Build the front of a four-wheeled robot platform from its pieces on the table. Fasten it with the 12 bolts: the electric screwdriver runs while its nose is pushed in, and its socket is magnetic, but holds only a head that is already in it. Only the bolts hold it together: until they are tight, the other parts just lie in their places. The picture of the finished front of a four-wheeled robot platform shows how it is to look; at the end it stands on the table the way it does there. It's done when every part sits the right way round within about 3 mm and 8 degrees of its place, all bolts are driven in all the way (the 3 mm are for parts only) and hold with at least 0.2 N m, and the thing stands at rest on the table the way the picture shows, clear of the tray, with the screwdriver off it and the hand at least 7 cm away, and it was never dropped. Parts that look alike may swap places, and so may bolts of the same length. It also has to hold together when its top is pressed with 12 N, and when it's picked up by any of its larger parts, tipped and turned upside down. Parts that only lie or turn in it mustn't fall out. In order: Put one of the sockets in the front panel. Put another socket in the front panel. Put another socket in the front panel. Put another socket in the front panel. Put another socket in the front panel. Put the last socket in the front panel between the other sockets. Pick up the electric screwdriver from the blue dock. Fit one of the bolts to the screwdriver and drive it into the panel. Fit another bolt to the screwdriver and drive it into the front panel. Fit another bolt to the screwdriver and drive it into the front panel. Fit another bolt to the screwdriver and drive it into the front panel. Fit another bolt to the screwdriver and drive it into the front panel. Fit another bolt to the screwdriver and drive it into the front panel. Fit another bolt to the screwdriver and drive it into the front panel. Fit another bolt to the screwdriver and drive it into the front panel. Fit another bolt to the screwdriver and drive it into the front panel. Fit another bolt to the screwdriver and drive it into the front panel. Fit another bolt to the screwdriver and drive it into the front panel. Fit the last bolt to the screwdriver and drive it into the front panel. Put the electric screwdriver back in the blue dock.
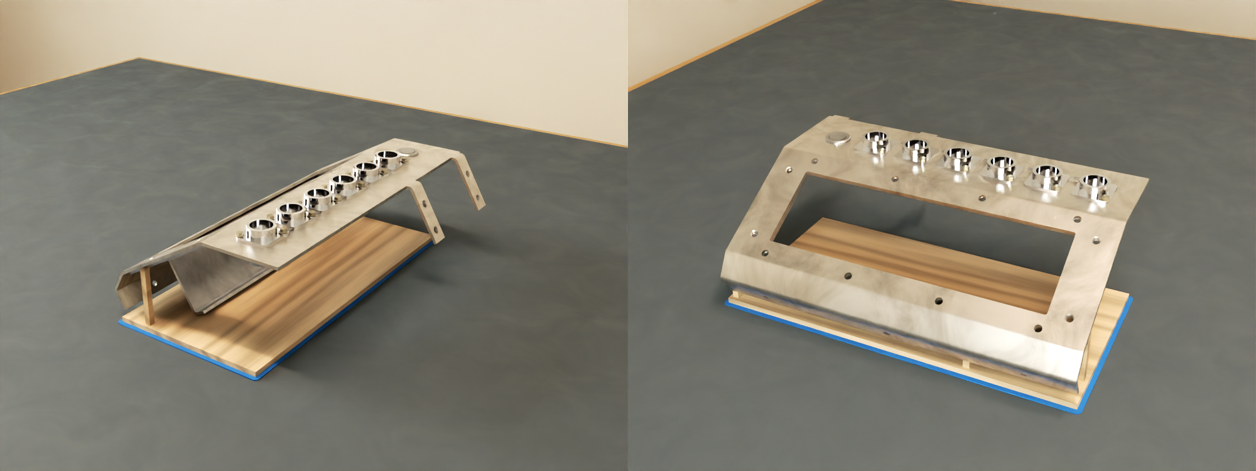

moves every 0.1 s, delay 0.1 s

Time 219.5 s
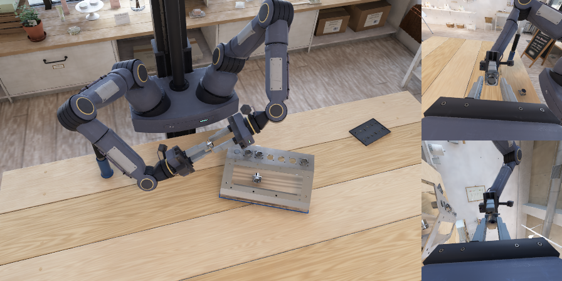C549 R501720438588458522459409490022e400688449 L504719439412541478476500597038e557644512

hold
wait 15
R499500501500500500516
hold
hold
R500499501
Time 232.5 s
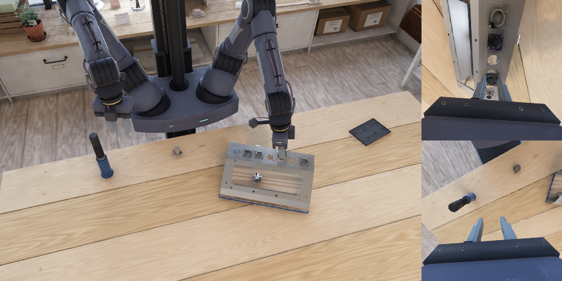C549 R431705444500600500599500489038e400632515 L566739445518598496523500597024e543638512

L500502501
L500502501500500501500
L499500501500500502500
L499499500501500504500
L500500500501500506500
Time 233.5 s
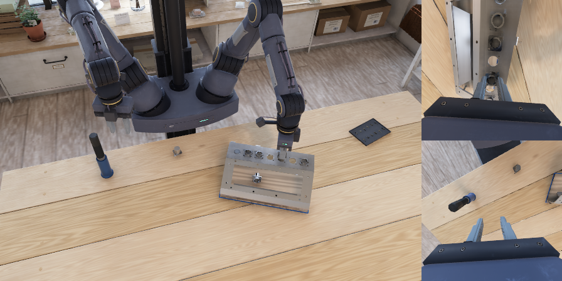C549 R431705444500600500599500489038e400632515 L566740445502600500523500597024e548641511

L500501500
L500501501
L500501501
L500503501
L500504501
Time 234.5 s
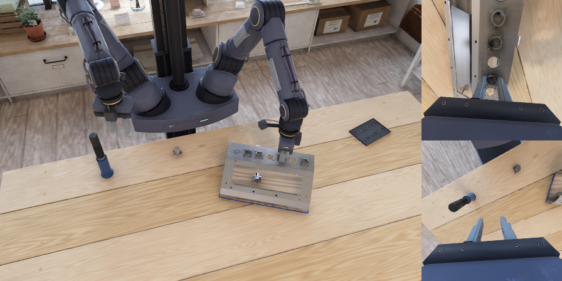C549 R431705444500600500599500489038e400632515 L566744445499600501523500597024e550643508

L500502501
hold
L500500501
hold
L500501501
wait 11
L500501501500500500515
L500501501500500500505
hold
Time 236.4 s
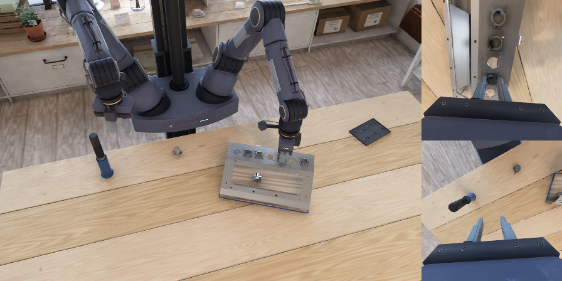C549 R431705444500600500599500489038e400632515 L566745445499600500523500597024e550643508

hold
hold
hold
hold
L500497501
hold
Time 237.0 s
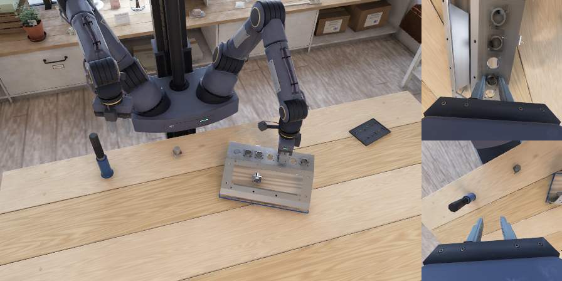C549 R431705444500600500599500489038e400632515 L566745445499600500523500597029e550643508

L500498500
hold
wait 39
R500498501
R500491501
R501485502500499500500
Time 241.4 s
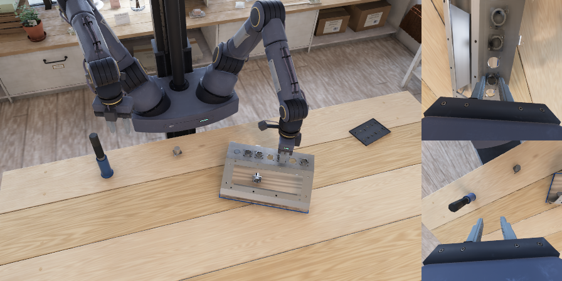C549 R431705444500600500599500489038e400632515 L566745445499600500523500597029e550643508

R510491510500495500500
R520504519500490500500
R526520524500483500500
R527532526500477500500
R527538526500472500500
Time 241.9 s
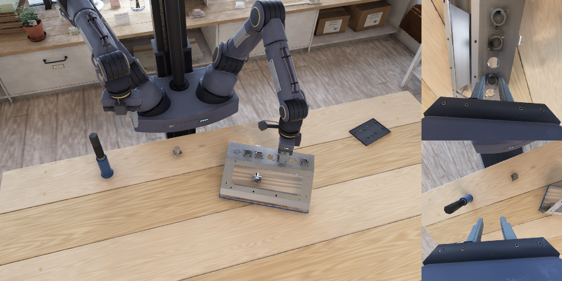C549 R438706450500600500600500504038e399632516 L566745445499600500523500597029e550643508

R527539525500469500500
R528540524500467500500
R528539523500467500500
R528540523500467500500
R527539522500469499500
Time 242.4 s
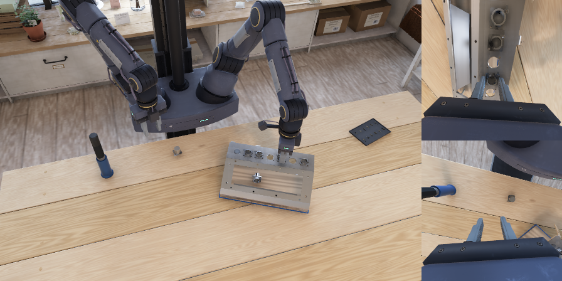C549 R454727463499600500581501559038e404632510 L566745445499600500523500597029e550643508

R525539522501471499500
R522539521500474500500
R518537517500479500500
R515534514500484499500
R509529510500491499500 L499499501
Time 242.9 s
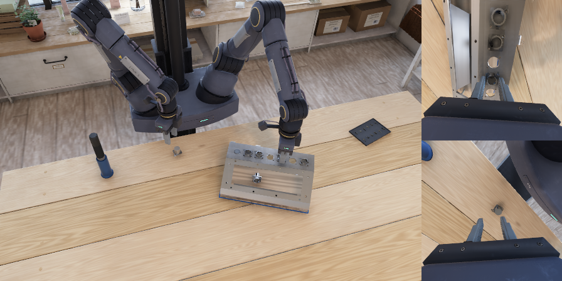C549 R467749473498600500542500591038e417634493 L566745445499600500523500597029e550643508

R504525508500496499500
R501518504
R500513502
R499507501
R499502501
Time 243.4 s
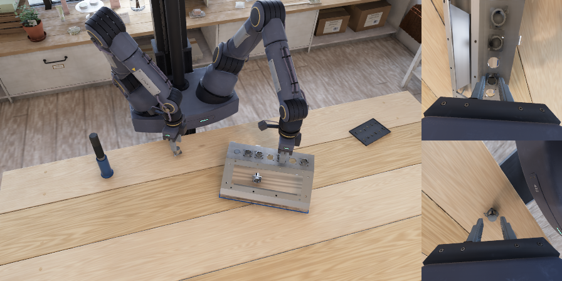C549 R470761476500600500534500594038e428638485 L566745445499600500523500597029e550643508

hold
hold
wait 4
R500500501500499500500
hold
hold
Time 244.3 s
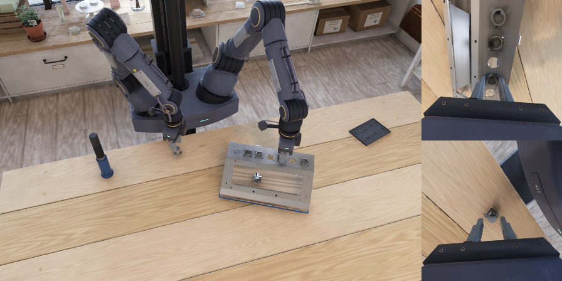C549 R470762476500600500533500594038e428638485 L566745445499600500523500597029e550643508

R499499500
hold
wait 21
R500502501
R500505502
R500509502
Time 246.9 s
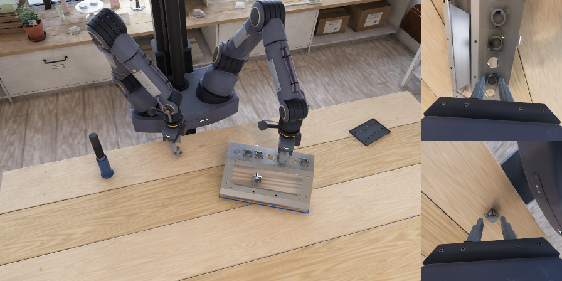C549 R470762476500600500533500594038e428638484 L566745445499600500523500597029e550643508

R500511502
R500511502
R500510501
R500508501
R500505500
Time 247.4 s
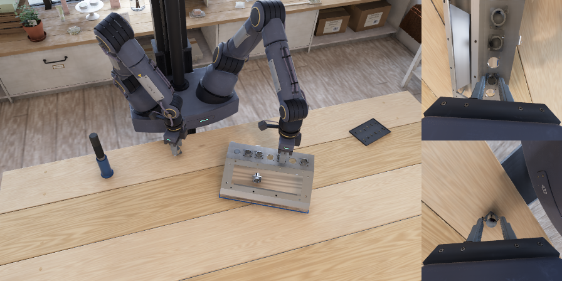C549 R470768477499600500533500594038e434640481 L566745445499600500523500597029e550643508

hold
hold
R499500501500499500462
hold
hold
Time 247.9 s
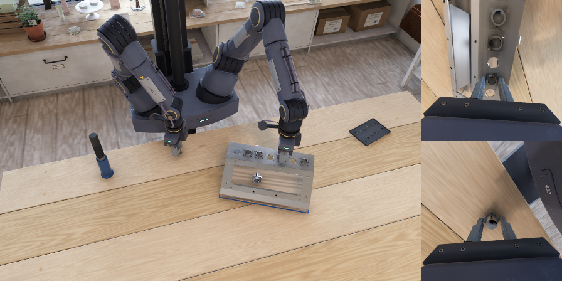C549 R470769477499600500533500594038e436641480 L566745445499600500523500597029e550643508

hold
hold
hold
hold
hold
hold
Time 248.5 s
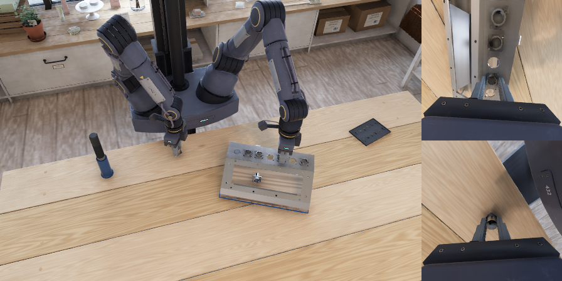C549 R470769477499600500532500595022e436641480 L566745445499600500523500597029e550643508

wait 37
R500497501 L500497501
R500490501 L500491501
R501481500500501499500 L499484501499500501500
R504470498502503497500 L495478503495502504500
R510463495506507495500 L491475504489505509500
R520461491513513490500 L488474507482509516500
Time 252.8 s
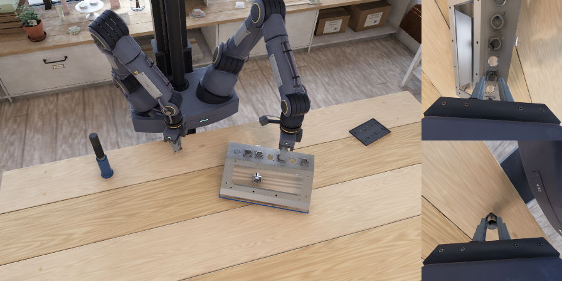C549 R471762476501600501534498594022e427638484 L566739445496600497524504597029e551641513

R530462486520519486500 L485475509476511521509
R537464482526523483500 L482478509471512522500
R540467480530524483500 L481482509470512521500
R542470478535525484500 L481483510468511521500
R542473479538524486500 L481485509467509520500
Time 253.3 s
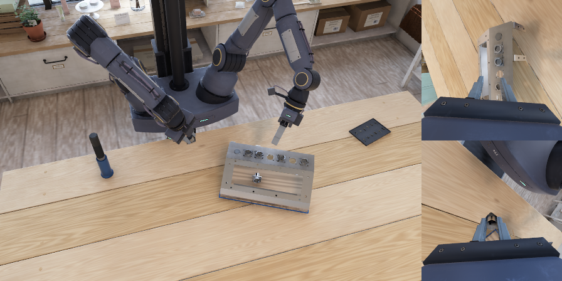C549 R487742468532589533558454567022e413642479 L557727450458582461532554578038e560637535

R542474478541522488500 L480486509466508519500
R542474476543518490500 L480486509466506517500
R543474477543514492500 L480486507468504516500e520514490
R542475480540511494500 L480487504471503514500
R537478483534507496500 L478488501475502511500
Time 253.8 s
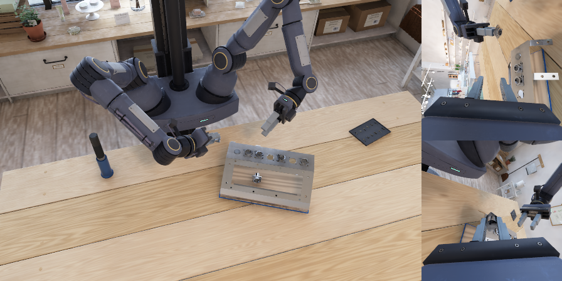C549 R509727455565540565556417494022e416664457 L547720454431529434513595529038e569641538

R532481485527504497500 L478490499481501509500
R525485488520502498500 L481494496490501505500
R520488490514501498500 L485497493496500502500
R515491494509501499500 L489498493
R511494497506501499500 L492499495
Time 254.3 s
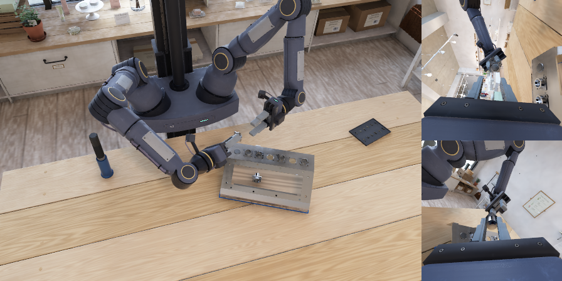C549 R525717446571504570549426454022e427680447 L537716453428500431500600500038e576648532

R505497499 L495499498
R501499500501500500500
hold
hold
hold
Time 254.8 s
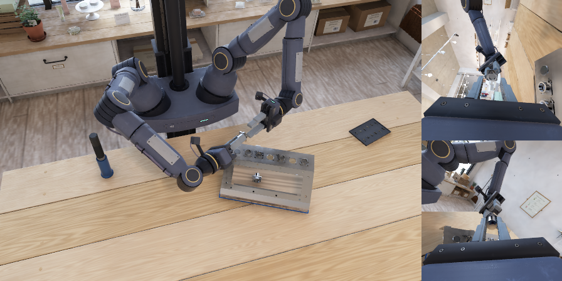C549 R528716445572499570549429449022e429683446 L535716451428500431500600500038e576648531

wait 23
L498499500
L497499498
L494500496
L492500494
L491500493
L492499494
